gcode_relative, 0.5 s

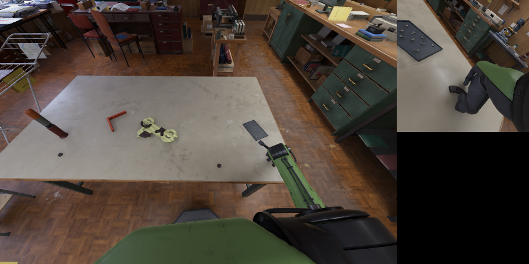R 413 -458 767, 0 -2 -100, 44 -90 2, 13, tips 18 27 106, 17 67 108, 7 43 74, -10 40 66. Base. Head -5 54. Camera 123 -7 1467, 59 -5 -81, -9 -100 0

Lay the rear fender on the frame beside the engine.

G91 G1 X1.5 Y0.6 Z-9.9 A0.5 B0.1 C0.3 S12.8
